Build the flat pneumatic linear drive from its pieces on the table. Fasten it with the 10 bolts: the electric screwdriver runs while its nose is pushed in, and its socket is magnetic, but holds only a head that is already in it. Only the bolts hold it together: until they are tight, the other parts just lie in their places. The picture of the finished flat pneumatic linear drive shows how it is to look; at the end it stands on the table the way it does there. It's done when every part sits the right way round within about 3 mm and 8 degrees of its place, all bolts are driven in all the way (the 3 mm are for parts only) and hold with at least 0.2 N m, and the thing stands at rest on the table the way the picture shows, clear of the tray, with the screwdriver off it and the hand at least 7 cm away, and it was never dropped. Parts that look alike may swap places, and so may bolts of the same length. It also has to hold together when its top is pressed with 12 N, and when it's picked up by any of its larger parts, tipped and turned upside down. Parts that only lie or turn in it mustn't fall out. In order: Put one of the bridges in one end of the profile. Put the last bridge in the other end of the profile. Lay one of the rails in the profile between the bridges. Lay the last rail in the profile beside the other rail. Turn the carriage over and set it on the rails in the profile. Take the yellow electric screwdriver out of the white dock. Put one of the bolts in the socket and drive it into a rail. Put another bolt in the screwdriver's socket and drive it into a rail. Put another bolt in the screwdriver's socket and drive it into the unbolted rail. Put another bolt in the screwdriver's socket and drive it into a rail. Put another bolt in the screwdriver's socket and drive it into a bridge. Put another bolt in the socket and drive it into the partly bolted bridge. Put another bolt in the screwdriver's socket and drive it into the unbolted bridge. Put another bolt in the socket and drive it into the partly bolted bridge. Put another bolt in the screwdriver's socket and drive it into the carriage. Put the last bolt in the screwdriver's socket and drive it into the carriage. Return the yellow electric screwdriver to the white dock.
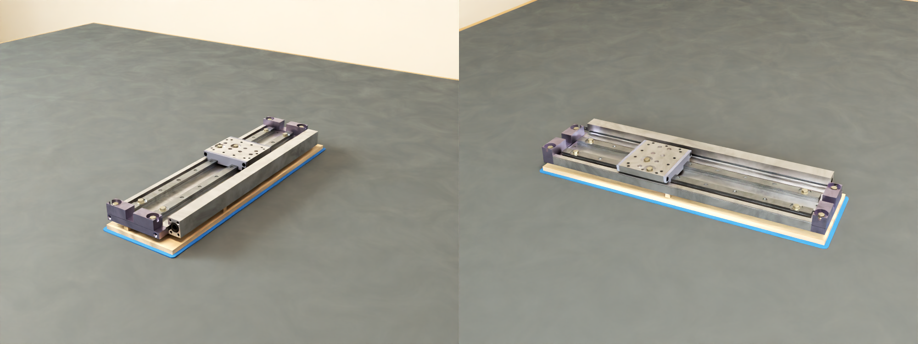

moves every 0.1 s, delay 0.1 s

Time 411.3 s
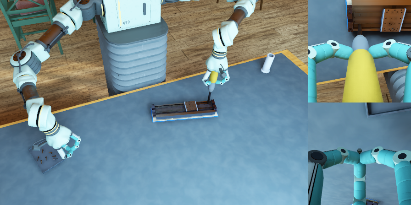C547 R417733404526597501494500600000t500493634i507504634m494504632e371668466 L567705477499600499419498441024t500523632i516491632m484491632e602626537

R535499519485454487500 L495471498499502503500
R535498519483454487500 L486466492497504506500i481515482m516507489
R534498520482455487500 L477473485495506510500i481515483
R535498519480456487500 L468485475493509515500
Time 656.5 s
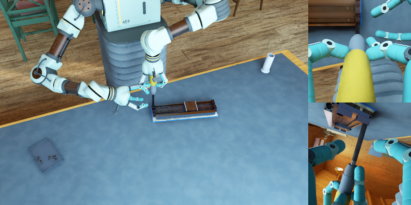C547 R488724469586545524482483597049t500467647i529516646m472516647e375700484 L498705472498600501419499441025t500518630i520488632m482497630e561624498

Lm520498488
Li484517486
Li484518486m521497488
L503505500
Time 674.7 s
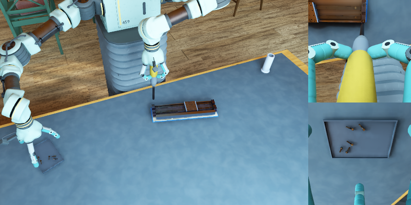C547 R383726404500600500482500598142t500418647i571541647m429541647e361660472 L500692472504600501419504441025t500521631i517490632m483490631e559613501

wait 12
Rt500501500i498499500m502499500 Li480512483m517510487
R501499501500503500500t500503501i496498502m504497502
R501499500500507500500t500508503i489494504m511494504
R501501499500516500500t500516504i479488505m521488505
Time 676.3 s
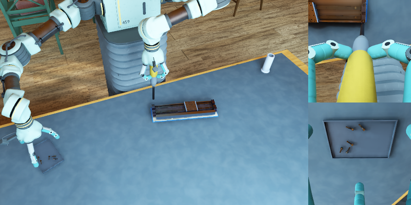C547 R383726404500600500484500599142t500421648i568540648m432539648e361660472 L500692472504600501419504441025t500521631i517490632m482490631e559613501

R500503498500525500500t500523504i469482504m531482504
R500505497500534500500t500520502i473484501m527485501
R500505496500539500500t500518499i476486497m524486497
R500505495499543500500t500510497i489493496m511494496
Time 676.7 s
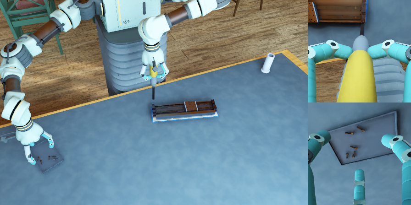C547 R383728403500600500517500599076t500446652i537521652m463521652e363662471 L500692472504600501419504441025t500521631i517490632m482490631e559613501

R500505495500544501500t500520493i479488486m521488486
R500505495500545501500t500521491i485492489m515491489
R501504495500545500500t500527489i481489487m519489487 Lm517509487
R501505495499545500500t500496495i513508497m487507497
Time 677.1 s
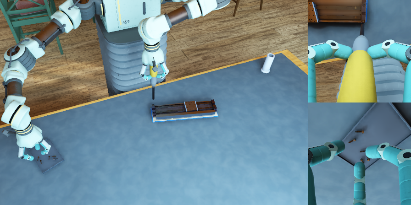C547 R383731400500600500567500575026t500470644i515509640m485509640e366664469 L500692472504600501419504441025t500521631i517490632m482490631e559613501

R500506495500545500500t500495494i510506494m490506494
R500506495500544500500t500494493i513507496m487508496
R501506495500544500500i500500496m500500496
R501505496500542501500t500501496
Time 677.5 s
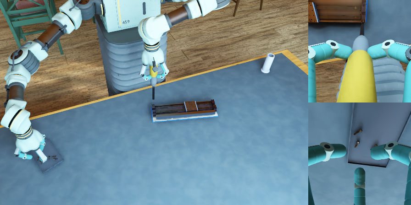C547 R383733398500600500596500527039t500470635i523513633m477514633e369667468 L500692472504600500419504441025t500521631i517490632m483490631e559613501

R501504496500538501500t500502500i499499499m501499499
R500503498499529501500t500502499i493496496m507496496
R500501499499520500500t500510495i483490491m517490491
R500500500499511500500t500515491i478487485m522487485
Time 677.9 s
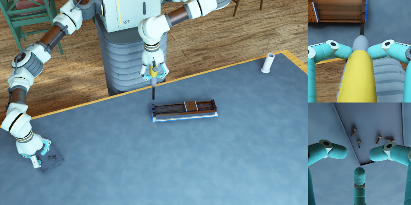C547 R383736396500600500599500483030t500472632i518510630m482510630e372669466 L500692472504600501419504441025t500521631i517490632m483490631e559613501

R500498500500505500500t500514493i483490489m517490489
Rt500497504i511507508m489507508
Rt500494507m488510509
R501498502t500494506
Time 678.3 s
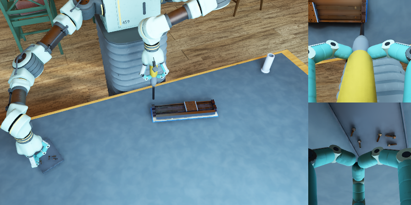C547 R382736396500600500597500476010t500482629i510505628m490505628e373670466 L500692472504600500419504441025t500521631i517490632m483490631e559613501

hold
hold
Ri501500501
Li480512482
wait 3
R501500502t500501500i499499500m501500500
R501506502
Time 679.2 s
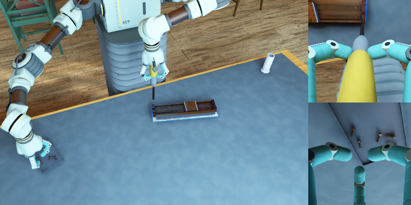C547 R383736396500600500597500477026t500479633i518510633m481510632e373670466 L500692472504600501419504441025t500521631i517490632m483490631e559613501

R501512502t500502499i498499499
R501518502t500504498i494497497m505497497
R501519502500499500500t500507496i491495494m509494494
R501517502t500508496i490494494m510494494
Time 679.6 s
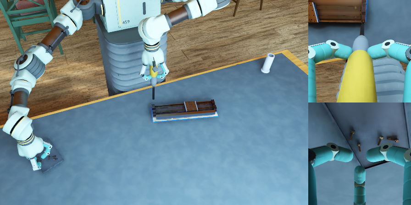C547 R383740396500600500597500476021t500481632i516509632m483510632e374672466 L500692472504600500419504441025t500521631i517490632m483490631e559613501

R500511501t500498502i503502503m498501503 Li479512482
R501506502499500500500
R501503502
R500503503t500495504m497502502
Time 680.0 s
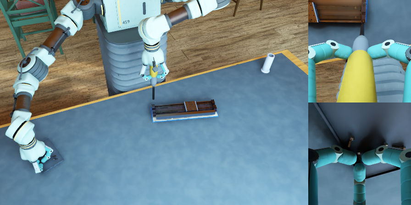C547 R383745396500600500597500477013t500485630i513507631m487507631e377674465 L500692472504600500419504441025t500521631i517490632m483490631e559613501

Rm497502502
Rt500502503i496497500m503498501
hold
Ri496497500
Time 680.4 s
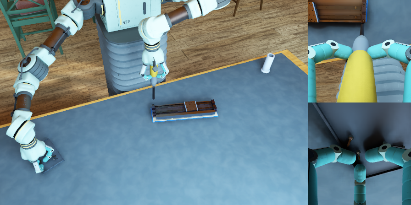C547 R383745396500600499597500477016t500485630i515508633m486509632e376674466 L500692472504600500419504441025t500521631i517490632m483490631e559613500

Rt500502502i495498500m503497500
Ri495498500m503497501
Rt500501503i495498500m503497501
R502502502t500501503i495497500m503497501
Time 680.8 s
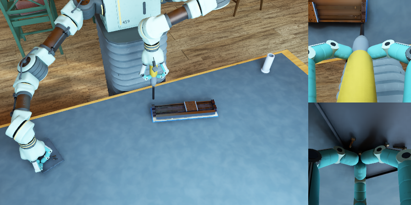C547 R382745396499600499597500477004t500490630i509505633m492506632e376674466 L500692472504600500419504441025t500521631i517490632m483490631e559613500

R502501502t500502503m504497500
R502498502t500502502i500500499
R502494503t500503502m501499499
R501489503t500504501
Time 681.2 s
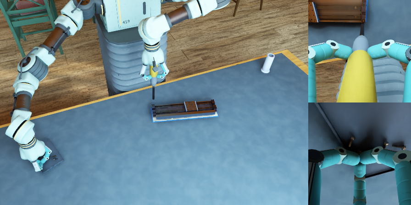C547 R382745396500600499597500477000t500492632i507504634m494504634e376674466 L500692472504600500419504441025t500521631i517490632m483490631e559613500

R500481502t500501498i494497496m505497496
R500479502t500502497i492495495m508495494 L501497503500500500500
R500481502m508495495 Lm516509488
R501487502t500504498m508496495
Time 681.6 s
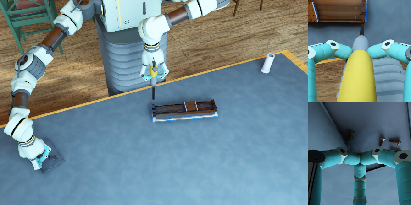C547 R382740396500600500597500477000t500492632i507504633m494503634e374672466 L500692472504600501419504441025t500521631i517490632m483490631e559613501

Rt500505497i492496495m508496494
Ri492495494m509495493
Rt500506496i491495494
Ri490495493m510494492 L500498502
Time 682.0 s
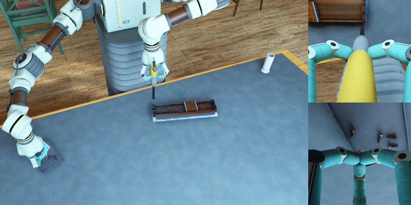C547 R383738396500600500597500477000t500492633i506504633m494503634e373671466 L500692472504600501419504441025t500521631i517490632m482490631e559613501

Rt500507495i490494492m511494491
Ri489494492m512494491
Rt500508494i488493491m512493490
Ri488493490m513493489
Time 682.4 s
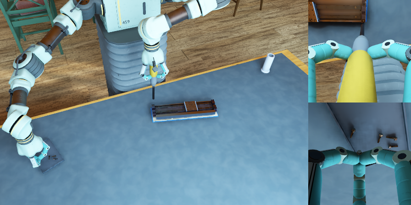C547 R383738396500600500597500477000t500492633i506503633m494503634e373671466 L500692472504600501419504441025t500521631i517490632m482490631e559613501

Rt500509493i487493489
Rm514493488
Rt500510493i486492488m515492487
Rt500511492i485492487
Ri485491487m516491486
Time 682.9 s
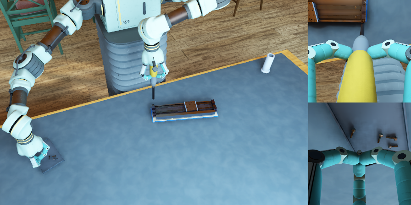C547 R382738396500600500597500477000t500492633i506503633m495502633e373671466 L500692472504600501419504441025t500521631i517490632m482490631e559613501

Rt500511491i484491486m517491485
Rt500512491i484490485m517491484
Rt500512490i483490484
Rt500513490m518490483
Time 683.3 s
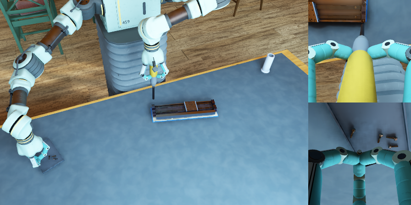C547 R382738396500600500597500477000t500492633i506503633m495502633e373671466 L500692472504600501419504441025t500521631i517490632m482490631e559613501

Ri482489483m519490482
hold
R501496502500499500500
R503493502500498499500 Lm516508488
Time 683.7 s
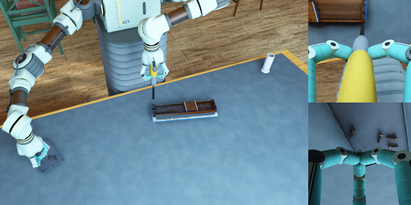C547 R383738396500600500597500477000t500492633i506503633m495502633e373671466 L500692472504600501419504441025t500521631i517490632m482490631e559613501

R506489504500492498500 Li479513481
R512487507499484497500
R518487510499473495500e495500504
R526491512498463493500 Li479513482
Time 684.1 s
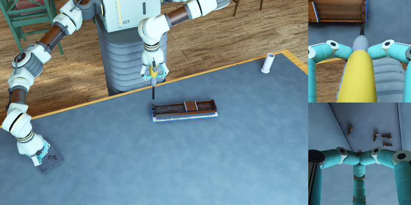C547 R384735396502600500599498486000t500492633i506503633m495502633e372669467 L500692472504600501419504441025t500521631i517490632m482490631e559613501

R531495514497455491500
R533498515496452491500
R533498516495451490500 Lt501486491
R534498515493451490500 Lt501486491
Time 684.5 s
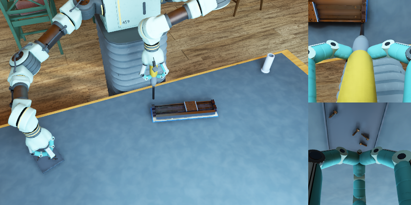C547 R395733401512599500592489538000t500492633i506503633m495502633e369670469 L500692472504600501419504441025t500521631i517490632m482490631e559613501

R534498515492451490500 Lt501486491
R534498514490451490500 Lt501486491
R534497514489452489500 Lt501486491
R534498514487452489500 Lt501486491
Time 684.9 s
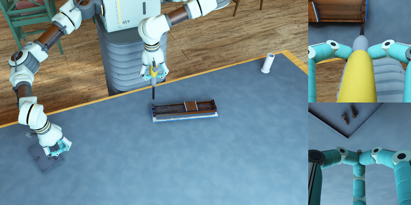C547 R408733405523597501551487585000t500492633i506503633m495502633e367671470 L500692472504600501419504441025t500521632i517490632m482490631e559613501

R534498515486452489500 Lt501486491
R535499516484453489500 Lt501486491
R535498516483454488500 Lt501486491
R535498515481454488500 Lt501486491
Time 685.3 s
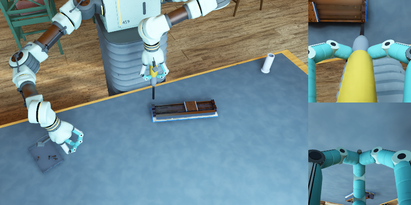C547 R421733410535594503492500600000t500492633i506503633m495502633e367672471 L500692472504600501419504441025t500521632i517490632m482490631e559613501

R534497514480455488500 L501498500499501501500t501486491
R534497514479455489500 L504499497498502503500t501486491
R534498515477456488500 L507500490497505508500t501486491
R534499516476457488500 L512502482495508513500t501486491
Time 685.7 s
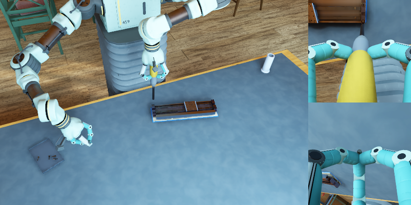C547 R433732415547588504442528576000t500492633i506503633m495502633e367674472 L500692471503600500419503442025t500521632i517490632m482490631e560614501

R535499515475458488500e508514502 L517503474493511519500t501486491
R535498515473458488500 L521504469491514522500t501486491
R535499515472459488500 L524505465490515525500t501487491
R533500515471460487500 L524506464489516525500t501487491i479512482
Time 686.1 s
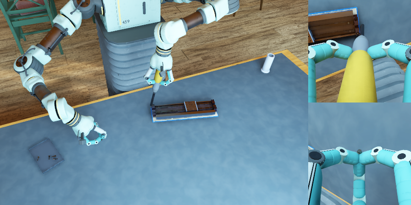C547 R446732420557582505419554524000t500492633i506503633m495502633e369678473 L504693462482598494414481453025t500521632i517490632m483489631e573622505

R533500515470461487500 L523506463489515525500t501487491
R533500515469462487500 L522505463489515525500t501487491
R534500515467463487500 L518507465490515524500t501487491i479513481
R534500515467465487500m518490483 L511511470491513521500t501487491
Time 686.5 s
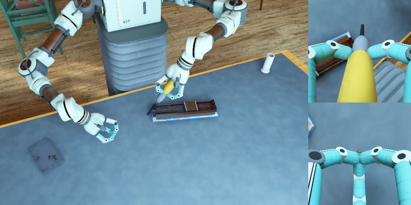C547 R459733425566575506432563462000t500492633i506503633m495502633e372683473 L512696448451586488418449474025t500521631i517490632m483489631e584639511

R531502514469468488500 L500516476492510516500t501487491
R526503512473473489500 L488521483494507511500t501487491i479512482
R519506509479480492500t500511492i485491487m516492487 L482521489496504506500t501487491
R511507506487488495500t500508494i488493490m512494490 L482516495t501487491
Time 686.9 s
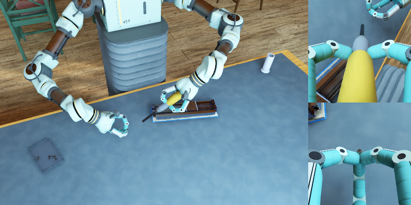C547 R471734430574567508466547419000t500492633i506503633m495502633e375688474 L512701438431572489429430490025t500521631i517490632m483489631e581653509

R506506504494494497500t500506496i492495494m509496493 L487509499t501487491
R502503503498498499500t500504497i495496496m506497495 Lt501487491i479513481
L498500502t501487491
Lt501487491
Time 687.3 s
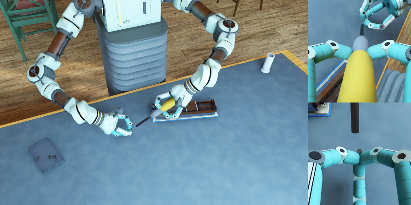C547 R474736431577564508478538410000t500492633i506503633m494502634e377690474 L507706436429570489430429492025t500521631i517490632m483489631e577658507

R501499501t500504497m507497495 Lt501487491i479513482
Ri494497496 Lt501487491
Lt501487491
Lt501487491
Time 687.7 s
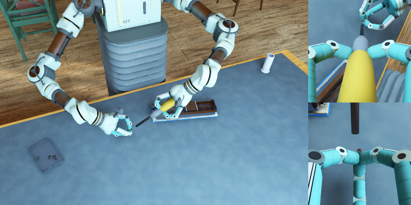C547 R474736431576564508478538410000t500492633i506503633m494503634e377690474 L507706436430570489430429492025t500521631i517490632m483489631e577658507

Lt501487491
Lt501487491
Lt501487491
Lt501487491
Lt501487491
Lt501487491
Lt501487491
Lt501487491
Lt501487491
Lt501487491
Lt501487491
Lt501487491
Lt501487491
R501498502 Lt501487491
R504497504 Lt501487491
R508495506 Lt501487491
R511493506 Lt501487491
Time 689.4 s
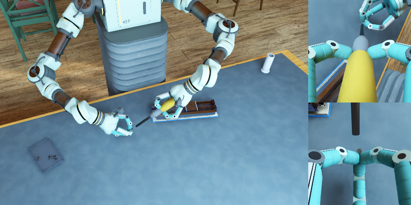C547 R474736432576564508478538410000t500492633i506503633m494503634e377691474 L507706436430570489430429492025t500521631i517490632m483489631e577658507

R511492505 Lt501487491
R509493504 Lt501487491
R506495503 Lt501487491
R503495501 Lt501487491
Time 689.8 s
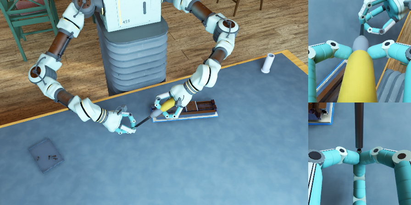C547 R478734433576564508478538410000t500492633i506503633m494503634e379691473 L507706436430570489430429492025t500521631i517490632m483489631e577658507

R502496501 Lt501487491
R502497501 Lt501487491
Lt501487491
R502499501 Lt501487491
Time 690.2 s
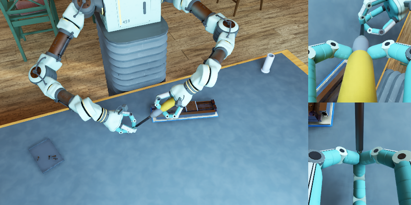C547 R479734433576564508478538410000t500492633i506503633m494503634e379690473 L507706436429570489430429492025t500521631i517490632m483489631e577658507

R502499501 Lt501487491
R502499501 Lt501487491
R502499501500500501500 Lt501487491
R501498502500501505500 L500498502t501487491
